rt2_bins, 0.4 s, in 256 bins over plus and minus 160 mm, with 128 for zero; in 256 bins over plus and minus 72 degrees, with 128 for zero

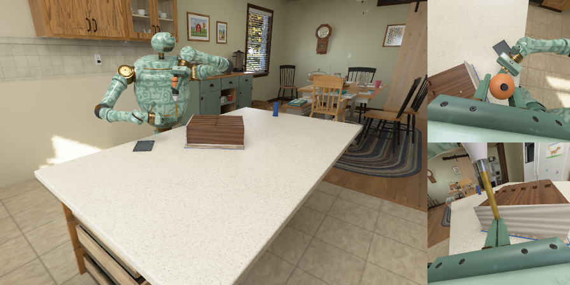R 505 -6 879, -1 99 -15, 100 1 0, 1. L 506 2 1060, 25 -46 -85, -88 -48 0, 35. Base. Camera 1854 -268 1240, -88 33 -35, 35 94 0

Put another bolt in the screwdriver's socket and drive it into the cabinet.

0 128 128 125 128 128 128 248 128 128 128 128 128 128 255 128 128 128
